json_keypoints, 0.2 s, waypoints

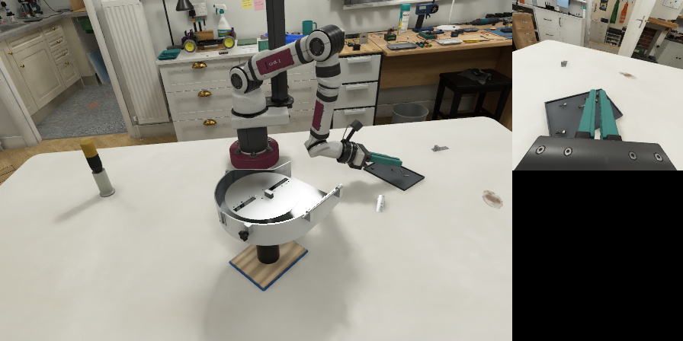R 174 417 56, 0 95 -31, 99 4 11, 6. Camera 993 50 613, -83 -4 -56, 1 100 -9
{"arm": {"points": [174.8, 303.5, 93.7, 161.6, 417.0, 54.8, 187.4, 418.0, 57.6]}}

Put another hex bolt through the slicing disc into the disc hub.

{"arm": {"points": [197.6, 314.7, 118.7, 179.7, 430.3, 90.0, 198.6, 433.0, 96.1]}}
